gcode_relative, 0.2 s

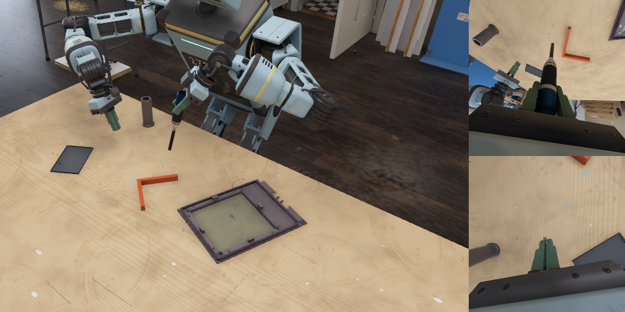R 485 -122 88, -6 33 -94, 98 18 0, 2. L 474 162 271, 32 -53 -78, 75 64 -13, 30. Base. Camera 1368 994 989, -66 -46 -59, -59 81 4

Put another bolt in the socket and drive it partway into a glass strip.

T1 G91 G1 X-5.4 Y16.6 Z-1.5 A5.1 B0.7 C0.2 S0.0
T2 G91 G1 X-4.4 Y-47.6 Z7.0 A-1.9 B-0.2 C0.2 S0.1
